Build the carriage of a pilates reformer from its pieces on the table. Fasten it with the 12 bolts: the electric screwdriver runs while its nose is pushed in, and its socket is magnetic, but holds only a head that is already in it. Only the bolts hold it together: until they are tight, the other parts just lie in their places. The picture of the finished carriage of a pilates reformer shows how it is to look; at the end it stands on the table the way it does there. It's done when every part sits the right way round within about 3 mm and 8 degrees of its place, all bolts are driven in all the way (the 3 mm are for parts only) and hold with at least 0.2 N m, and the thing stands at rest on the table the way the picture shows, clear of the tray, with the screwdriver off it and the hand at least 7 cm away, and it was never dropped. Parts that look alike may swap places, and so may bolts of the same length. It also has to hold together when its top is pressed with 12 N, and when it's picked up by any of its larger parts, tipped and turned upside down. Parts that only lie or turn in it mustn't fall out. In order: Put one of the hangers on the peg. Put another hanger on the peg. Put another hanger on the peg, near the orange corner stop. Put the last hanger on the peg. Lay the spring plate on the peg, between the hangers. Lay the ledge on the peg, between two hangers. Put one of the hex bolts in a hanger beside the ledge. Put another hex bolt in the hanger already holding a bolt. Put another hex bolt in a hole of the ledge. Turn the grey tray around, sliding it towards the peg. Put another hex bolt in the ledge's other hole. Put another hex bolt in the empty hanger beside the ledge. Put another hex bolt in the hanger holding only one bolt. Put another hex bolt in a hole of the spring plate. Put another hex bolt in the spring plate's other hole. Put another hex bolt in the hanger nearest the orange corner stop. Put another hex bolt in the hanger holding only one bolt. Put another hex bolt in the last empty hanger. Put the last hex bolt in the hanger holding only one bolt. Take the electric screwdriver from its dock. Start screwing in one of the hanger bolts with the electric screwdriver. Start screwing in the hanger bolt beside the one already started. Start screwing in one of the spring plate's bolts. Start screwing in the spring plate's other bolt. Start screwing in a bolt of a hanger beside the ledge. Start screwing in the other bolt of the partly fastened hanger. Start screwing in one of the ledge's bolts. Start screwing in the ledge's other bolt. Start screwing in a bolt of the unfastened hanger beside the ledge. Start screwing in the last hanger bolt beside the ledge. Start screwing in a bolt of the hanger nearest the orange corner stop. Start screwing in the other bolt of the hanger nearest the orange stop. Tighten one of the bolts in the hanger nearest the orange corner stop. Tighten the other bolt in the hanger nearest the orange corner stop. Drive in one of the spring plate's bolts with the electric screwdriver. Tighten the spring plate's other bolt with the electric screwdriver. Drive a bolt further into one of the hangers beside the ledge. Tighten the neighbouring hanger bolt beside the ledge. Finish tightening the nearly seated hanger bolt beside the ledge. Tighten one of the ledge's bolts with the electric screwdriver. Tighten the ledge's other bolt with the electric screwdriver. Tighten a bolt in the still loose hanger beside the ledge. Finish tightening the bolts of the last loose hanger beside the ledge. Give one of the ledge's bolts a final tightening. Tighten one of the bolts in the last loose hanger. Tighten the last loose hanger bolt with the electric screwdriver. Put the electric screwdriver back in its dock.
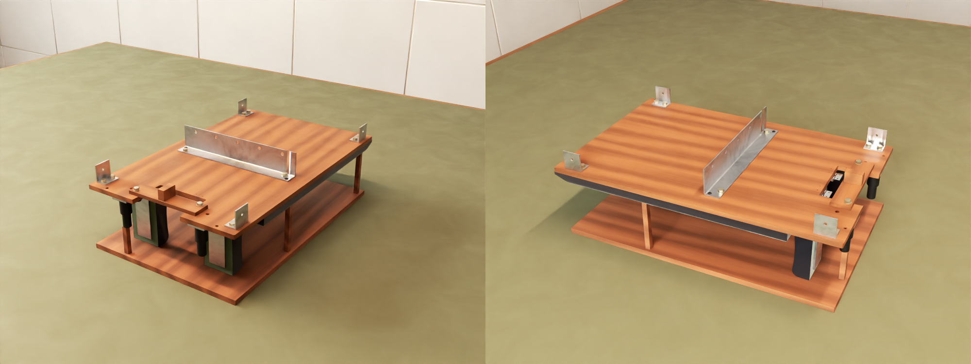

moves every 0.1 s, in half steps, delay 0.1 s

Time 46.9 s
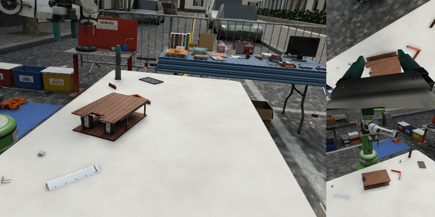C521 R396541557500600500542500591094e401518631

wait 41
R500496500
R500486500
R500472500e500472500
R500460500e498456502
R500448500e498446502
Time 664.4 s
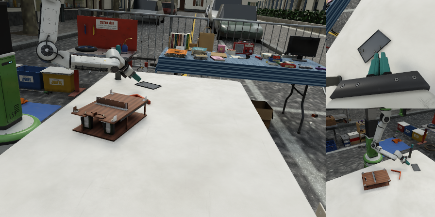C521 R470607648559564549544526414006e362562586

R474488404506528536500
R474490404506530534500
R474492404506532534500e478492488
R474490406507532532500
R474490404505534531500e487494494
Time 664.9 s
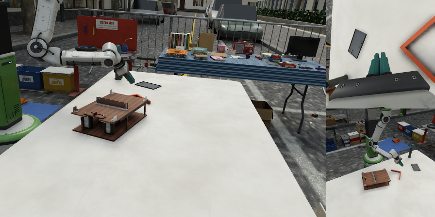C521 R464604625550577540512539409006e354559581

R474490402505536531500
R474490402505536529500e495496495
R474490402503536529500
R474486406503538527500e501496492
R473480408503538527500
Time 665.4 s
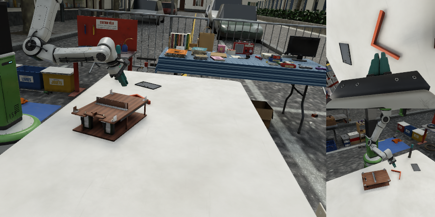C521 R456601596537589528466541415006e352558579

R475472410504538525500
R478462415502536523500e512490478
R480458417501536520500
R480460419501536520500
R480468417501536520500
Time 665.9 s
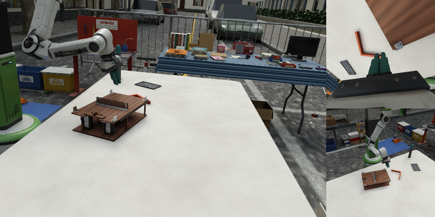C521 R449592572525595520431532435006e354555573

R479484413501538520500
R477500409501542520500e511482473
R476508406499544520500e505478468
R475508408499544520500e502464454
R474502406497544518500
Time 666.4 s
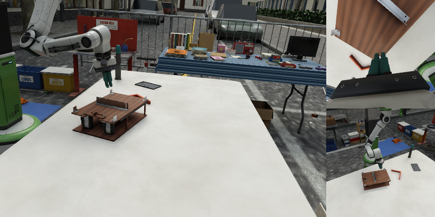C521 R444590551514598514409518463006e357549564

R473498410497542518500
R474498414497540516500
R478500425498536514500
R483502444498526510500
R490502466497516506500
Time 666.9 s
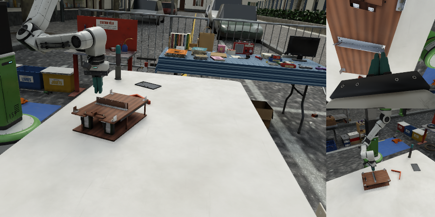C521 R437590527503599510400503500006e359540554

R496500485
R499500496500502502500
hold
hold
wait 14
R498504500
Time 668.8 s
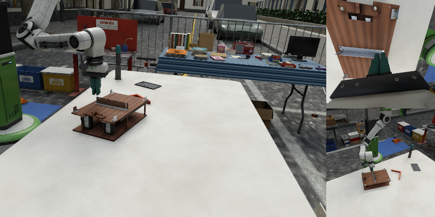C521 R435591523500600509400500508006e360539552

R498508500
R498510500
R498510500
R498510500
R500510500
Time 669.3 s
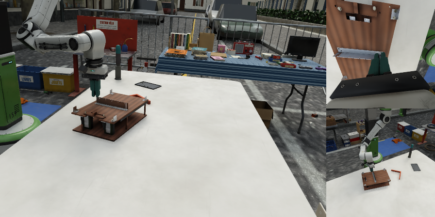C521 R435593522500600509400500508006e360539553

R500510500
R500508500
R498508502
R498510502
R500510500
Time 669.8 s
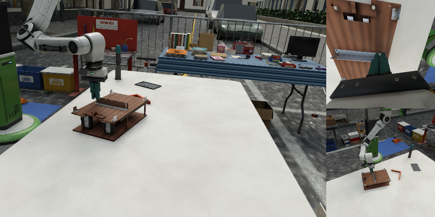C521 R435595522500600509400500508006e360540554

R500510498
R500510498
R500510500
R500508500
R498508500
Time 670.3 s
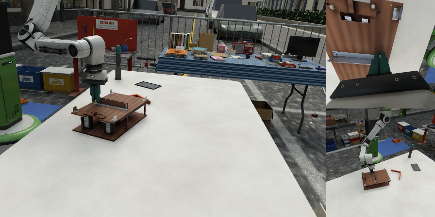C521 R435598522500600509400500508006e360541554

R498506500
R500506500
R500504500
R500504500
R500504500
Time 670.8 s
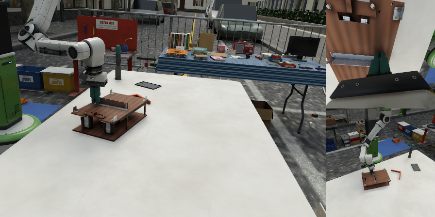C521 R435600522500600509400500508006e360541555

R500504500
R500500500
hold
hold
hold
hold
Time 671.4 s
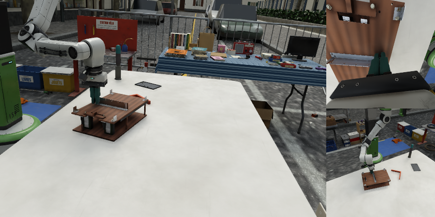C521 R435600522500600509400500508006e360541555

hold
hold
hold
R500500502
hold
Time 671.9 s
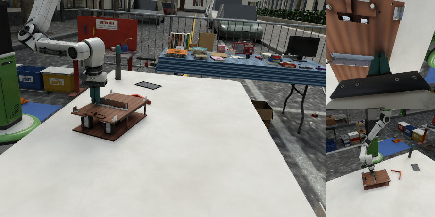C521 R435600522500600509400500508006e360541555

R499500504
R499502504
R499502504
R499502504
hold
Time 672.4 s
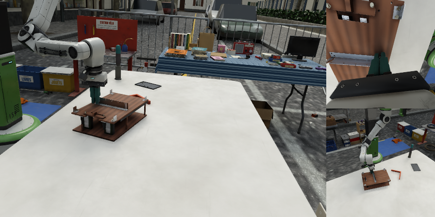C521 R434600523500600508400500508006e360542555

R500502500
hold
hold
hold
hold
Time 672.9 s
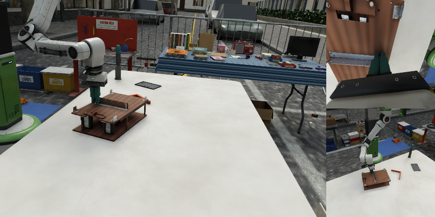C521 R434600523500600509400500508006e360542555

hold
hold
hold
R500502498502500498500
R500504498506500499500
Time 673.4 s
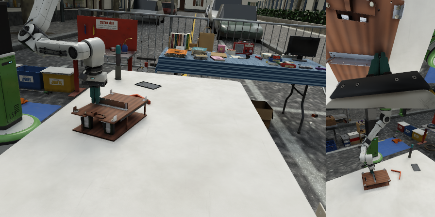C521 R434600523500600509400500508006e360542555

R500504498510500500500
R500506498514500498500
R500506498514500498500
R500506498513500498500
R502506500510500500500
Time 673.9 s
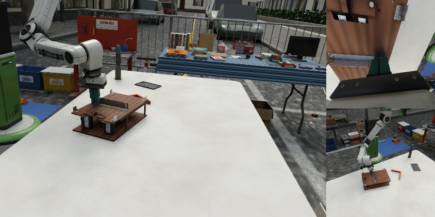C521 R434601522501598521400500508006e362540553

R500500500500500500500
R500498500498500500500
hold
hold
hold
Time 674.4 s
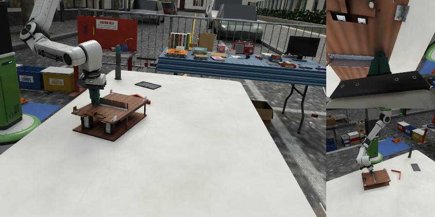C521 R435601522502597523400500508006e363540553

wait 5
R500500500
R500500498
R500500500502500500500
R500500502506500499500
R500500502506500499500
hold
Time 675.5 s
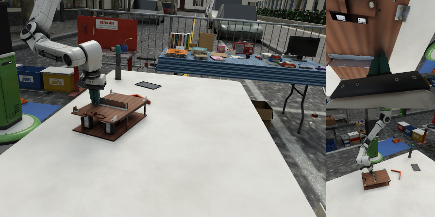C521 R435601522502597525400500508006e364539553

hold
hold
hold
R500500500
hold
hold
R500500500
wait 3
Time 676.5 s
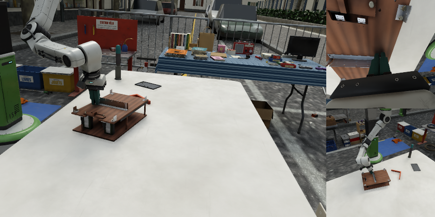C521 R435601522502596526400500508006e364539552

hold
R500502500
hold
R500504500
R500500500
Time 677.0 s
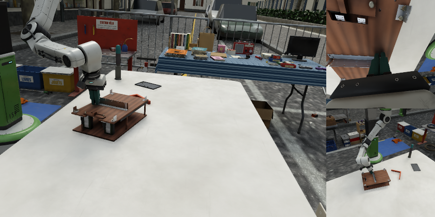C521 R435601522502596527400500508006e364539552

hold
hold
hold
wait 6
R500498500
R500494500
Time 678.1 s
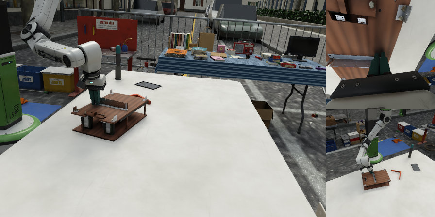C521 R435601522502596526400500508006e364539552

R500488500498500500500
R498480502494500501500
R500472502490500500500
R500464502486500502500
R500464502484500501500
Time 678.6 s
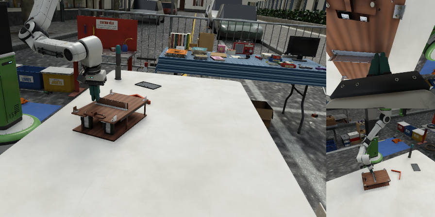C521 R435597522502598522400500508006e362539552

R500470502486500502500
R498482502490500500500
R498492500
hold
hold
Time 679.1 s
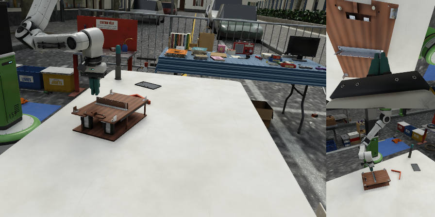C521 R434591523502599511400501508006e359539552

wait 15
R500502500498500502500
R500506498494498501500
R500510498494498501500
R500510500
R500510500
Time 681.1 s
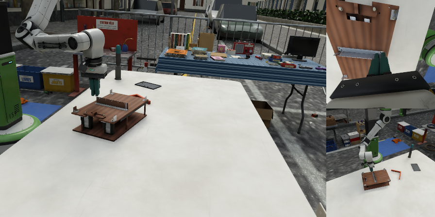C521 R434592522501600508400500507006e359539552

R500508500
R500508500
R500508500
R500510500
R500510498
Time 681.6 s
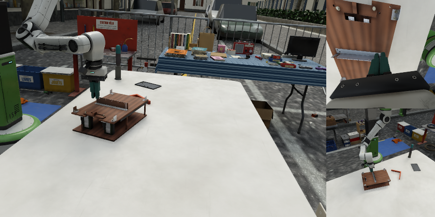C521 R434594522500600508400500507006e359539553

R500508498
R500508500
R500510502
R500510500
R500510500
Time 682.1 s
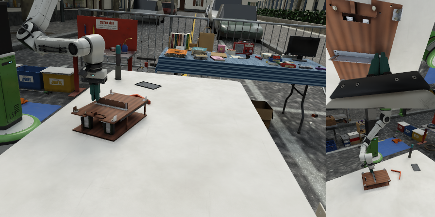C521 R435597522500600508400500507006e359540554

R500508500
R500506500
R500506500
hold
R500504500
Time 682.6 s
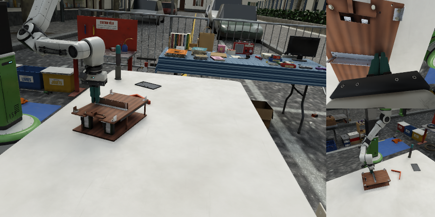C521 R435600522500600508400500507006e360541554

R500504500
R500504500
R500504500
R500506500
R500500500
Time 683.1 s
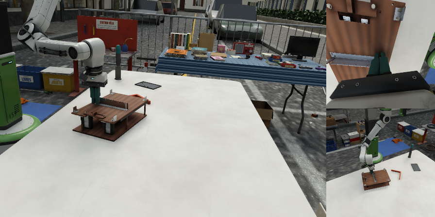C521 R435601522501600508400500507006e360541554

hold
hold
hold
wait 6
R498500502
hold
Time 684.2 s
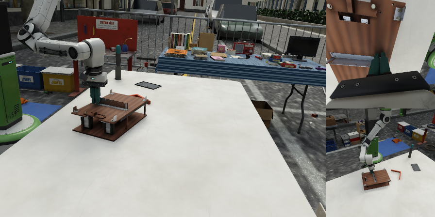C521 R435601522501600508400500507006e360541554

R499502504
hold
R501502504
hold
R500502500
